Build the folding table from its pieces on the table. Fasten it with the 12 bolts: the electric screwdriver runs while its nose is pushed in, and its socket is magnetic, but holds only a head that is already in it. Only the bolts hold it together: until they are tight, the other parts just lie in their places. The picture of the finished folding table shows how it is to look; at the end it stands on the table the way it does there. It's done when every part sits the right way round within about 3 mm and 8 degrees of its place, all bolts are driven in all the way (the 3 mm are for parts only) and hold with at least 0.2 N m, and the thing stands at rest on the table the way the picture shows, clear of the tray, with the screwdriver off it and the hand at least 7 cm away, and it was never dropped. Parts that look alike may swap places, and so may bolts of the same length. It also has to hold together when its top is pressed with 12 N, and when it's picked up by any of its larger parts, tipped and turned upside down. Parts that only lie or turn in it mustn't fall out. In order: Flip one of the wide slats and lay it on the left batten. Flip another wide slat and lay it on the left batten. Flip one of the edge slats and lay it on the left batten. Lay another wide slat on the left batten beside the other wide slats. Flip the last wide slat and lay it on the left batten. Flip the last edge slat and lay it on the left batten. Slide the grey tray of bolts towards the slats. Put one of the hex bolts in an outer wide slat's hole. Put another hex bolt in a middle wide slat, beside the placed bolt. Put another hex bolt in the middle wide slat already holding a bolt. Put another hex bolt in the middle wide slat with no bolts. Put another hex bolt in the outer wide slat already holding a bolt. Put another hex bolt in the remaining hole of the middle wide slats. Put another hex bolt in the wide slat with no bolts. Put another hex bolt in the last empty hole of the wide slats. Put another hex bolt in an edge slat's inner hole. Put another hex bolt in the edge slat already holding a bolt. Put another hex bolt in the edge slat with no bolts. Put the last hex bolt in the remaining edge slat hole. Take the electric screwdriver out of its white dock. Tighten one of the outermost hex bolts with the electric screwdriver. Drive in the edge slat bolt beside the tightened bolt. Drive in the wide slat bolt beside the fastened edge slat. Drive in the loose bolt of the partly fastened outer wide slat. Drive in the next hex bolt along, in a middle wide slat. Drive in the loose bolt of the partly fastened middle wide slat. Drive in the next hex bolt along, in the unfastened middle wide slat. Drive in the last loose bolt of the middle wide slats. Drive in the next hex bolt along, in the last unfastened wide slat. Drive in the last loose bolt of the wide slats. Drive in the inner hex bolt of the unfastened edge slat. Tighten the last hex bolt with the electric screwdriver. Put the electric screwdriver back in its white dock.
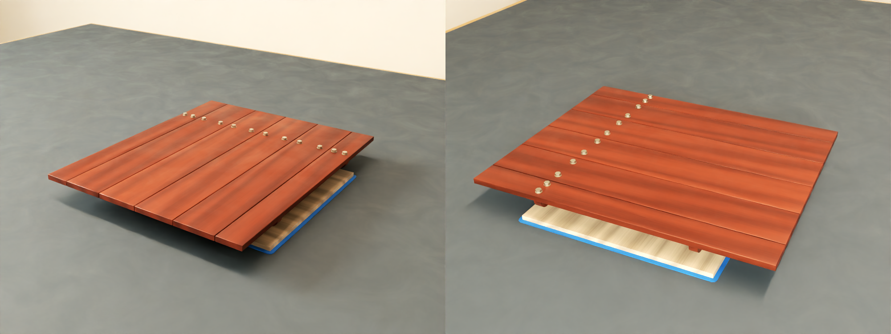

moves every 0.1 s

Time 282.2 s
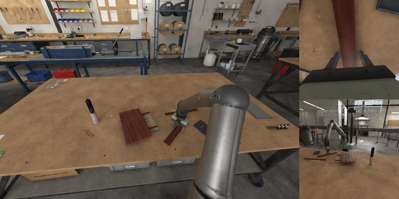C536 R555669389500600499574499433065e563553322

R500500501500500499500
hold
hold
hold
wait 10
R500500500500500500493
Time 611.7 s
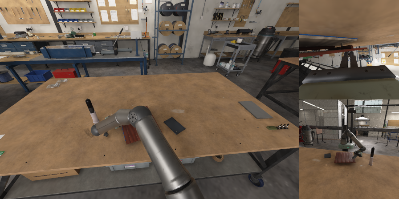C536 R444662405544537582413496549006e490588337

hold
hold
hold
hold
hold
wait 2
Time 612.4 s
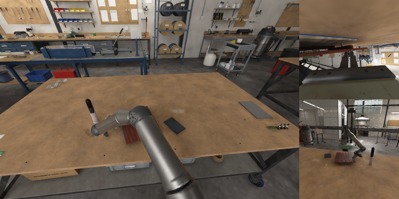C536 R444662405544537582413496549006e490588337

hold
hold
hold
R500500500500500500514
R500500500500500500507
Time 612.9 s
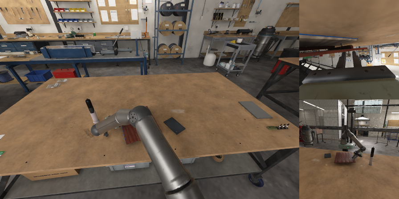C536 R444662405544537582413496549020e490588337

hold
hold
hold
hold
hold
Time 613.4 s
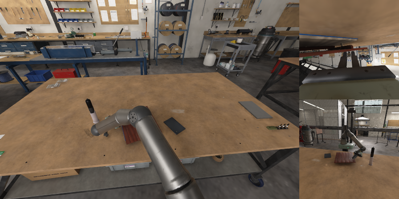C536 R444662405544537582413496549013e490588337

hold
hold
hold
hold
hold
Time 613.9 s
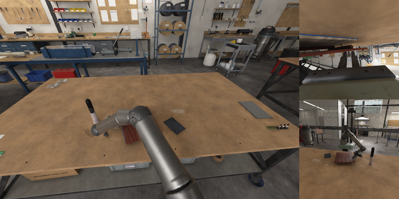C536 R444662405544537582413496549013e490588337

hold
hold
hold
hold
hold
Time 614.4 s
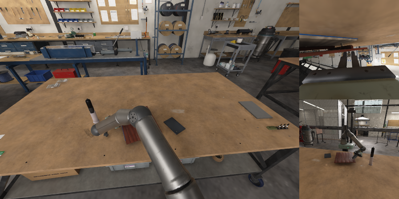C536 R444662405544537582413496549013e490588337

hold
hold
hold
hold
hold
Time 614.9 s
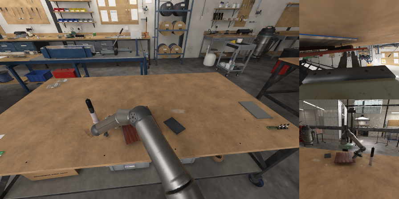C536 R444662405544537582413496549013e490588337

hold
hold
hold
hold
hold
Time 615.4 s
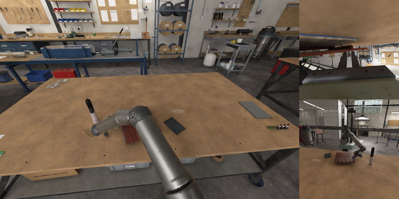C536 R444662405544537582413496549013e490588337

hold
hold
hold
hold
hold
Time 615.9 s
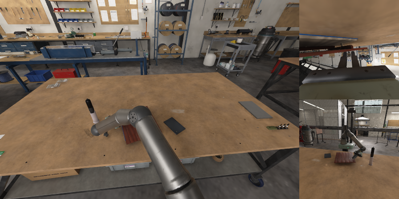C536 R444662405544537582413496549013e490588337

hold
hold
hold
hold
hold
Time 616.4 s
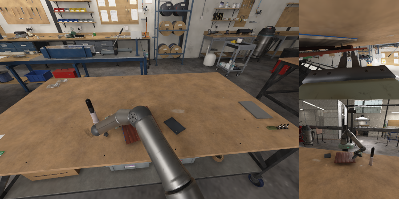C536 R444662405544537582413496549013e490588337

hold
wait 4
R501493500
R503483499499500500500
R513478496496500502500
R528480491492499505493e536465501
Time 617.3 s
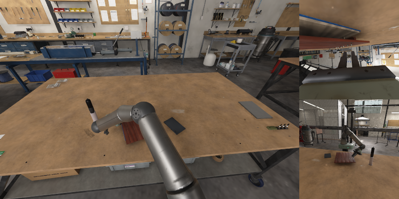C536 R449654404543541581413496548012e494582336

R539486488488499506500
R544493487486499507500
R545498486486500507500e550468496
R547499485486500507500
R546500486486499508500
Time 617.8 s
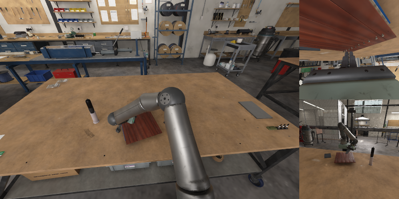C536 R473650397534565568412497548002e520563335

R545500486486499508500e550477487
R545501487486500507500
R545501487485500507500
R545501486485499507500e546486482
R546502485486499507500
